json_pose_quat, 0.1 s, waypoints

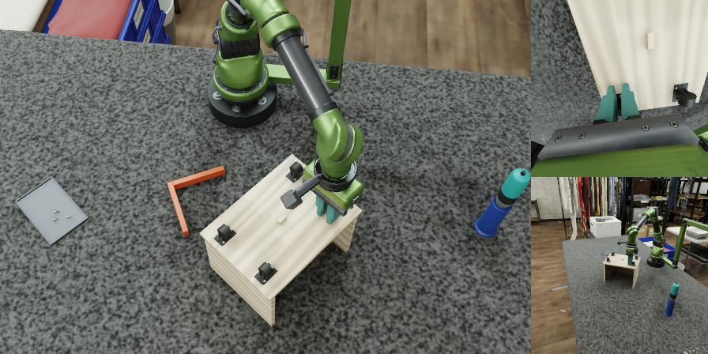R 387 228 185, 0 1 -100, -61 -79 -1, 13. Camera 894 192 1108, -52 -8 -85, -13 99 -1
{"arm": {"position": [0.387, 0.228, 0.185], "rotation": [0.004, -0.947, 0.321, 0.000], "gripper": 0.013}}

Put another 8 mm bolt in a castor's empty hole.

{"arm": {"position": [0.387, 0.228, 0.186], "rotation": [-0.002, -0.947, 0.322, -0.005]}}
